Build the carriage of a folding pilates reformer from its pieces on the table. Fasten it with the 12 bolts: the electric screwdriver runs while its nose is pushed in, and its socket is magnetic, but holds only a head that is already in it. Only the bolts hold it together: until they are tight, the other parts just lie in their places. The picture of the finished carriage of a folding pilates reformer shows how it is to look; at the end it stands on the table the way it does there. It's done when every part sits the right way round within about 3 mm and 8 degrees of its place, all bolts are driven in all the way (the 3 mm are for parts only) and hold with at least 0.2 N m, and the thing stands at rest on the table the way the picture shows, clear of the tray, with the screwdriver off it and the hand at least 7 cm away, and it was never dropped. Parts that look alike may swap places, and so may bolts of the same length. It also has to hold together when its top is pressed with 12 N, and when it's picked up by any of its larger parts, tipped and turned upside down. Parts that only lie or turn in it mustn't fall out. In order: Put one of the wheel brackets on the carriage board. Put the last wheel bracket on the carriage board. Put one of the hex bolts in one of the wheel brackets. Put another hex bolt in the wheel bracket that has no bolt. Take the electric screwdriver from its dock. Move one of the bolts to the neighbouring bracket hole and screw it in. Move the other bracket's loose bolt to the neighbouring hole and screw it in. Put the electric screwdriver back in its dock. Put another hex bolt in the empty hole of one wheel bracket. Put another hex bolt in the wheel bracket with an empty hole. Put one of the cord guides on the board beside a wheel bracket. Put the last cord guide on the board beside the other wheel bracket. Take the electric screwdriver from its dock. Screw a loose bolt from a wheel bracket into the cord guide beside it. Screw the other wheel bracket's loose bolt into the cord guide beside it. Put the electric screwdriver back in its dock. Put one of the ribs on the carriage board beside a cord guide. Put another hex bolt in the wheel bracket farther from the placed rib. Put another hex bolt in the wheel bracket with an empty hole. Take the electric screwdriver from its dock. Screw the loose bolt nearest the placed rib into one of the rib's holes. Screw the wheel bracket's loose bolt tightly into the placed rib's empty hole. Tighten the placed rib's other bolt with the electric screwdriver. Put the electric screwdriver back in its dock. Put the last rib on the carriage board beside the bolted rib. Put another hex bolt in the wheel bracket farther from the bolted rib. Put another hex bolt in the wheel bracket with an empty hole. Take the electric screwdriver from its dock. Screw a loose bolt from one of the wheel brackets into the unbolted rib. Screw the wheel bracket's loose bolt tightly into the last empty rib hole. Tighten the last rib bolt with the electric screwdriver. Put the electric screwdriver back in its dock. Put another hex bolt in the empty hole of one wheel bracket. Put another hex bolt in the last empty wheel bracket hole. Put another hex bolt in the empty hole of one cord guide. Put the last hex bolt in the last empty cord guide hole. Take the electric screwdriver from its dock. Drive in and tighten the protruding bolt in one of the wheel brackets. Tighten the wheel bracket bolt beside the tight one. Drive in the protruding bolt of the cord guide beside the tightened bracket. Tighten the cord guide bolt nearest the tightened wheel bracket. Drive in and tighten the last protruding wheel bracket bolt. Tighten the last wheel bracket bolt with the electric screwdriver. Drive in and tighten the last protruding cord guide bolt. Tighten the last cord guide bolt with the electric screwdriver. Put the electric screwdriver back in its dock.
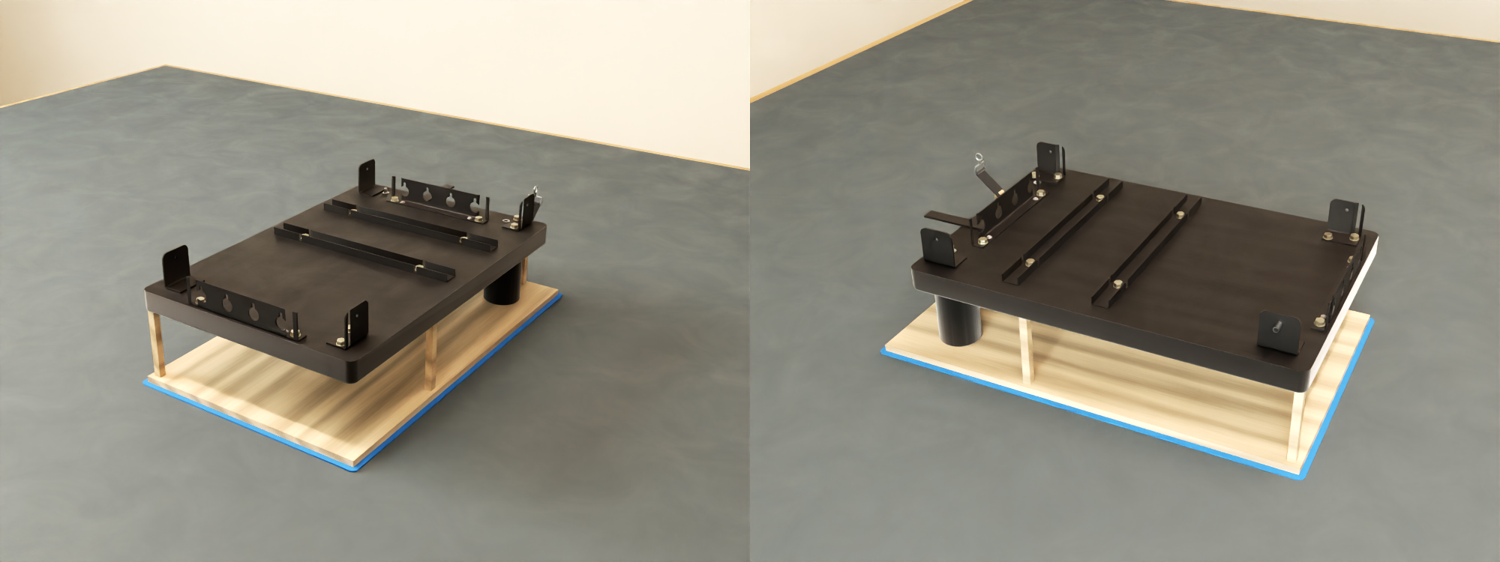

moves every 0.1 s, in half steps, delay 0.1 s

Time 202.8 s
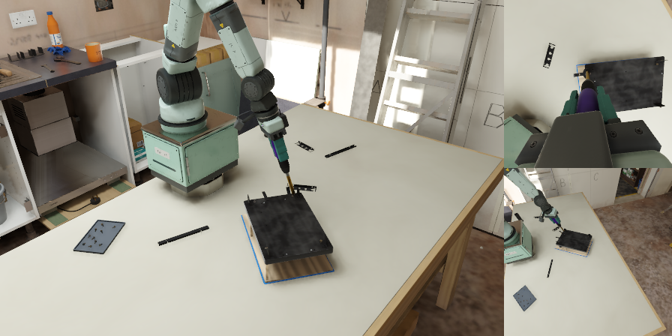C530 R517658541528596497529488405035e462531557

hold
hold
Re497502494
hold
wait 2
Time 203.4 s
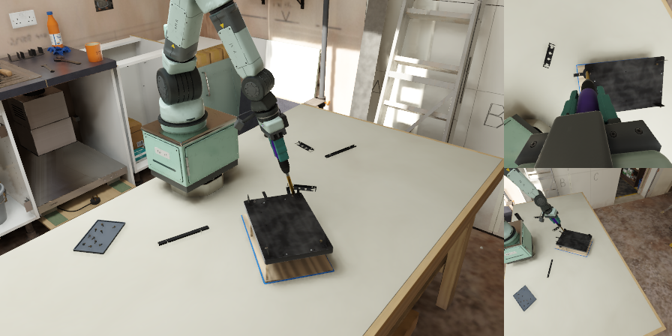C530 R517658541528596497529489405035e461531556

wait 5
R500498500
R505488499501500507500
R513474498503500515500
R525464493503500523500
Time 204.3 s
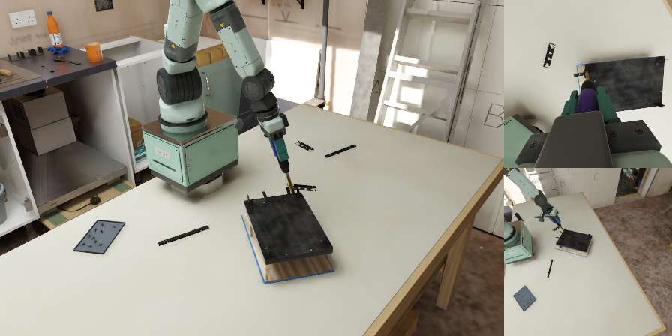C530 R518657541524597497529490405035e462531558

R534460485502500524500
R542464478502500524500
R545474477505500524500
R535486483503500518500
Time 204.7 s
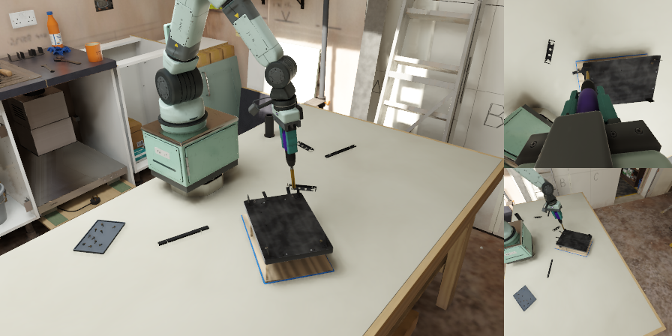C530 R525649537507600499530497405035e469533558

R517494491
hold
R500498500
hold
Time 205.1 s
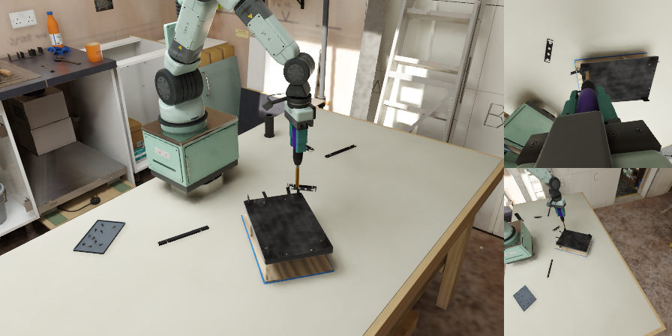C530 R528648536501600500530500405035e471535557

hold
hold
hold
hold
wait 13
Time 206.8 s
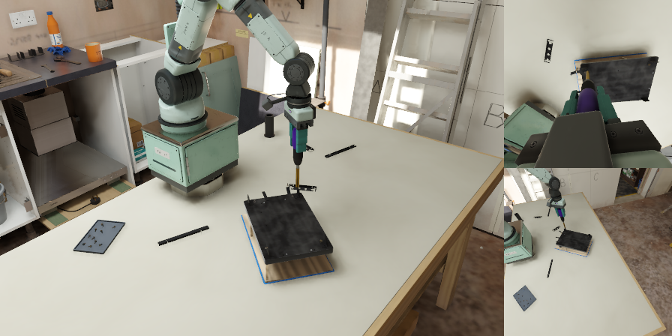C530 R528648536501600500530500405035e471535557

hold
hold
hold
hold
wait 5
